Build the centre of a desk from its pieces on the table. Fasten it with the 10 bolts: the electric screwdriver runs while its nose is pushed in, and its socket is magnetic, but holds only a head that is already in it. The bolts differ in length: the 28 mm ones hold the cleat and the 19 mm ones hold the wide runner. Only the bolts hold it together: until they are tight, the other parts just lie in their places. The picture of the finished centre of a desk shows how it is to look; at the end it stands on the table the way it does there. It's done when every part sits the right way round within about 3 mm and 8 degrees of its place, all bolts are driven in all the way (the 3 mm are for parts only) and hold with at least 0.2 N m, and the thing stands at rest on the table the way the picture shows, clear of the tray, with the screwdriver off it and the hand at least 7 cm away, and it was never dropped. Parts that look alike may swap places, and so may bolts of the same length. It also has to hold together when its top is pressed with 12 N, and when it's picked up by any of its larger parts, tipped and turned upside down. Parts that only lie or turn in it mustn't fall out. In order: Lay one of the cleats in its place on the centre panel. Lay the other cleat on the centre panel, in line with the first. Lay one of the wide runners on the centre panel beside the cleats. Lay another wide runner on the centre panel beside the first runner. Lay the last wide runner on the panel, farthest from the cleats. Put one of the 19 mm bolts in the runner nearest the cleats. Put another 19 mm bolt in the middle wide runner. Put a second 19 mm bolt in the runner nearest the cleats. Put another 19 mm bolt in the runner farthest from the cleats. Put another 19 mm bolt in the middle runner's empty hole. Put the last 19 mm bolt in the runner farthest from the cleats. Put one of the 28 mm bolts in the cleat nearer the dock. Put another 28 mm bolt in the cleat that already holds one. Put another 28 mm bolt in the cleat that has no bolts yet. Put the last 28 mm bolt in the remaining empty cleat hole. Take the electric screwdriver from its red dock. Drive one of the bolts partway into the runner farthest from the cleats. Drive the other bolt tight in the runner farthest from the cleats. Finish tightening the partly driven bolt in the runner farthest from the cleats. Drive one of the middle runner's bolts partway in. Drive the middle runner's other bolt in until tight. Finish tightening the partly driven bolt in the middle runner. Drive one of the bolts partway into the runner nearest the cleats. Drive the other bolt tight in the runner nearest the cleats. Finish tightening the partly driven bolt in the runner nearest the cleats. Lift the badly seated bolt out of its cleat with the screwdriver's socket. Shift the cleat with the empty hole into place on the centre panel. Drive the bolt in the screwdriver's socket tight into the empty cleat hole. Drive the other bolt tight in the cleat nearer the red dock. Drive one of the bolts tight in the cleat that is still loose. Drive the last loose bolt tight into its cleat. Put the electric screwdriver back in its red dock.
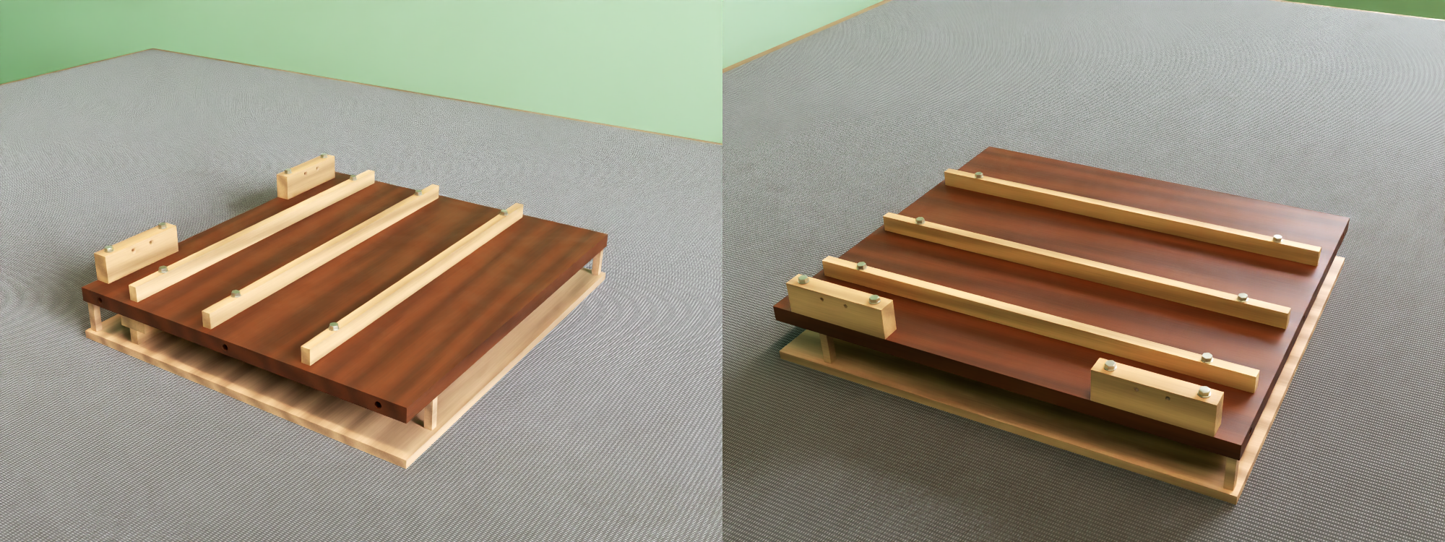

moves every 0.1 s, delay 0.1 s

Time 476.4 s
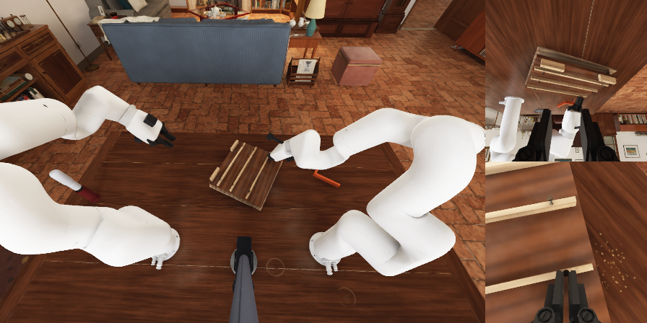C554 R537683391458584535563499578005e602567313 L423639377564577498503500600030e404560278

hold
hold
R501498500
R501495500
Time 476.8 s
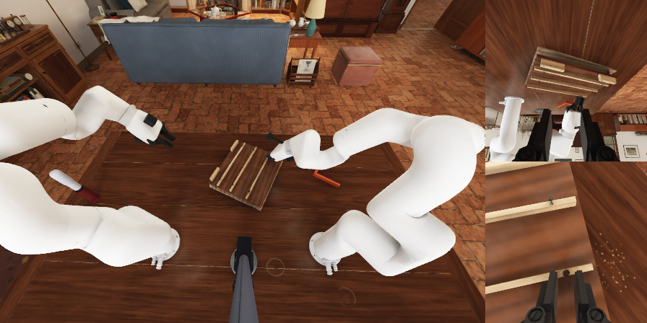C554 R537683391458584535563499578017e602567313 L423639377564577498503500600030e404560278

R506490499498501499500
R513484498496503496500
R525486498493507493500
R538492497489510490500
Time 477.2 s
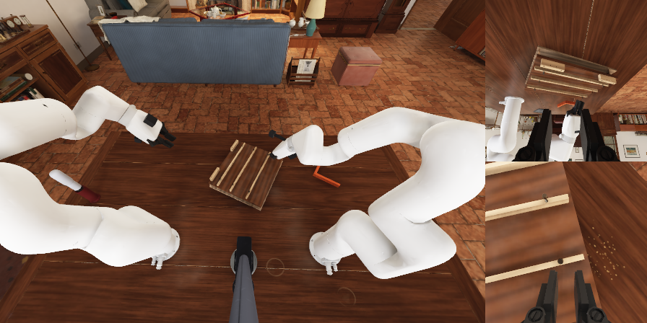C554 R541678391462586533565499576017e601564307 L423639377564577498503500600030e404560278

R548499496486512488500e479490475
R550503493485513488500
R553504490485514488500
R554502489486514490500
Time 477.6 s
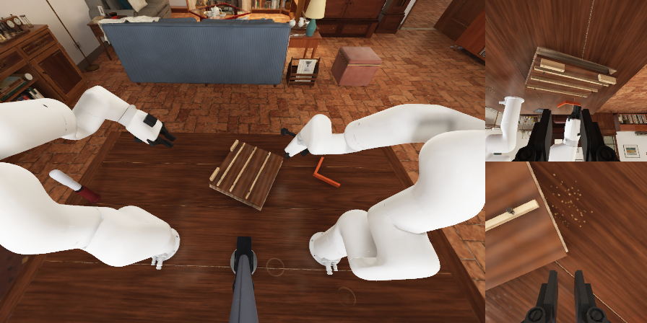C554 R561678388483597520579501562017e593559296 L423639377564577498503500600030e404560278

R554501488489514492500e509500493
R556502485491514494500
R554502483492514495500
R550500482494514497500
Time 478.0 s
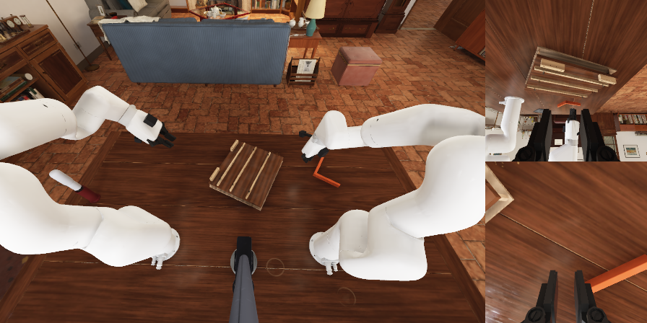C554 R584678382496600507590500545017e595559292 L423639377564577498503500600030e404560278

R547499481495514498500
R548500478496515498500
R547501477497514498500
R546502476498514499500e501500484
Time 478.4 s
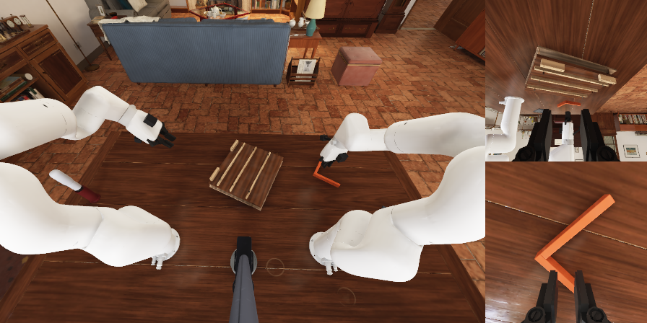C554 R605678374500600501597499524017e600560286 L423639377564577498503500600030e404560278

R544502474498514500500
R545504472498515500500e495499489
R543504471497515500500
R542504468496514500500
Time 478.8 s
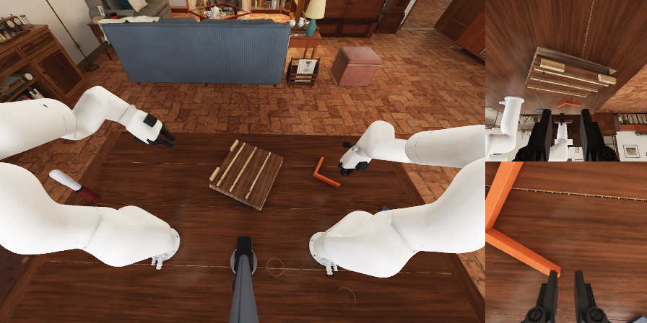C554 R625680362500600498600500503017e601560279 L423639377564577498503500600030e404560278

R542503467494515500500
R537503465492515501500
R536503464489515503500
R537504460485515505500
